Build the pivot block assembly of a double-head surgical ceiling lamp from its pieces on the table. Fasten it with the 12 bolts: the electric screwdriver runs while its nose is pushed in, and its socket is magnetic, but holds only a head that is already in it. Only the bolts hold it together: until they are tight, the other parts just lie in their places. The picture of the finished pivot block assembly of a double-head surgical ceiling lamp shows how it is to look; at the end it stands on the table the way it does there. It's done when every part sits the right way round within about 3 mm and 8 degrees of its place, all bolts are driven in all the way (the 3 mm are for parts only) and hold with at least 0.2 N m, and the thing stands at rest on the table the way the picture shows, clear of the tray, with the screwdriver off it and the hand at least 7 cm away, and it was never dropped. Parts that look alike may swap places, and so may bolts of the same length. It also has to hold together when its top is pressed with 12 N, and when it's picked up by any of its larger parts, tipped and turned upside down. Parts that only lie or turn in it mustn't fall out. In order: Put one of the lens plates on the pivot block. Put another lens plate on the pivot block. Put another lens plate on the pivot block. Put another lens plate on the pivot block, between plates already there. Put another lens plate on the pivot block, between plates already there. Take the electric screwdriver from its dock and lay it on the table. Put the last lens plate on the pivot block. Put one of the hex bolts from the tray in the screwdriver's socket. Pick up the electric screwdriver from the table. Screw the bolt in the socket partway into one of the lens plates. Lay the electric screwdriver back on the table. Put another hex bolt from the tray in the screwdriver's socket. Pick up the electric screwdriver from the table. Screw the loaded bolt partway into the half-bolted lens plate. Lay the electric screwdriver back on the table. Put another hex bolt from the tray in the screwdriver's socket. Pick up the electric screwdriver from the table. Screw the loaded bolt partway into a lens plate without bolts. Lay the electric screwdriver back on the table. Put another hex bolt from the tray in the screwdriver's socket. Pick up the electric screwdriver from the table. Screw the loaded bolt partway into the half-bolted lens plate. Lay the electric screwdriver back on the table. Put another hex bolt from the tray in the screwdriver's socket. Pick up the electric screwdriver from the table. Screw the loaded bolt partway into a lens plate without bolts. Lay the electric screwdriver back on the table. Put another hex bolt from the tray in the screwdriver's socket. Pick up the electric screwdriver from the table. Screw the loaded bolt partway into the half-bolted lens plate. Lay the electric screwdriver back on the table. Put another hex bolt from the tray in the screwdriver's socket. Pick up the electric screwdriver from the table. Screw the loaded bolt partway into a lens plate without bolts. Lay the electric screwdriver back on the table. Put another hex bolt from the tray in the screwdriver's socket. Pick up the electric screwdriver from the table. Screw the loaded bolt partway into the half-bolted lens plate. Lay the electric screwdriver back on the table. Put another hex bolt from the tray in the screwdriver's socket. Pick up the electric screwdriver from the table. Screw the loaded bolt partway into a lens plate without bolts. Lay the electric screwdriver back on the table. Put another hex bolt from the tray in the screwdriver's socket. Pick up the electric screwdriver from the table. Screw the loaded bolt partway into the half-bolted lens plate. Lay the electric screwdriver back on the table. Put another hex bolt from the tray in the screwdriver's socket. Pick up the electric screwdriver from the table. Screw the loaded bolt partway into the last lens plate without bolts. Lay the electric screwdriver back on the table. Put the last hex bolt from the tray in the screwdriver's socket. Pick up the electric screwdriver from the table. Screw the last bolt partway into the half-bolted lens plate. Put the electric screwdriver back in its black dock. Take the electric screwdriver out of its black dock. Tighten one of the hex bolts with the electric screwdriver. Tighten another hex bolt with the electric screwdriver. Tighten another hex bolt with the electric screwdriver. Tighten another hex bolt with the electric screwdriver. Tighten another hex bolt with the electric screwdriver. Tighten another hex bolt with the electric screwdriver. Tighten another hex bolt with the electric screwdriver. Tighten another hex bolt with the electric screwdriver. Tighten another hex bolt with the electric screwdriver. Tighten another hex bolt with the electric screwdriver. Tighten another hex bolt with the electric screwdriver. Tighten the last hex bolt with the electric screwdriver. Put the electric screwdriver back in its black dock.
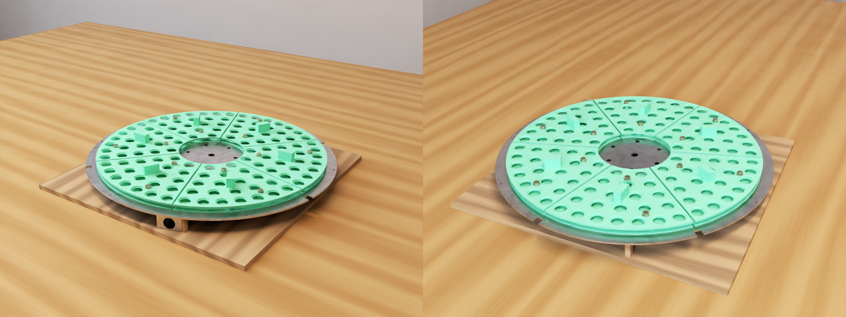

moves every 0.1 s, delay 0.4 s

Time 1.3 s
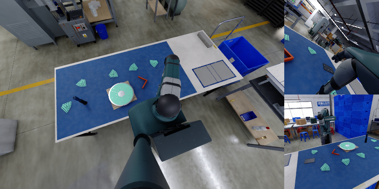C569 R543725348508588546525453585096t515488623i521606624m504606625e550629359

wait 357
R499499501
R494497505499497500500
R486493511497494500500
R477488520496490501500
R469484527494487501500
R464482531493486500500
R461482532493486500500
R460483531493486500500
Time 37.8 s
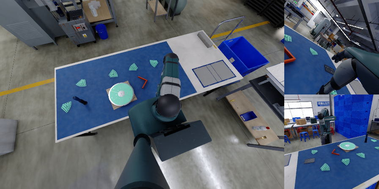C569 R540723350506589545522455586096t515488623i521606624m504606625e547625361

R460484531493487500500
R459485530493488499500
R458485530493489499500
R458487530493490499500
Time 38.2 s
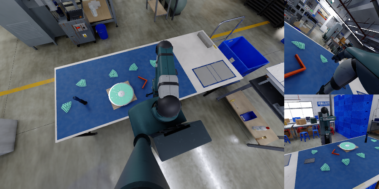C569 R526717362497593537504463593096t515488623i521606624m504606625e531604363

R458490530494490499500
R457492531494490498500
R457493531494491498500
R457494531494492498500
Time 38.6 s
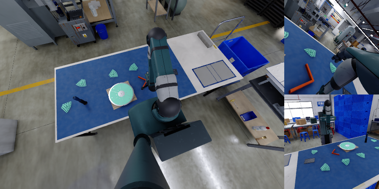C569 R507710377493596525486474595096t515488623i521606624m504606625e514580357

R457495530494492498500
R457496531494493497500
R456498531494493497500
R456499531495493497500
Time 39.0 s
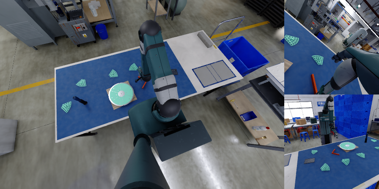C569 R492708388493598517474482595096t515488623i521606624m504606625e508573352

R458499531496494497500
R464499527496495498500
R472499522497497498500
R480499515498497499500
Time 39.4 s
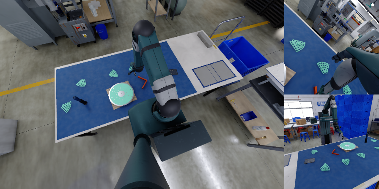C569 R475706401496600507463492593096t515488623i521606624m504606625e501572349

R487499509499498499500
R493500504
hold
R500500500
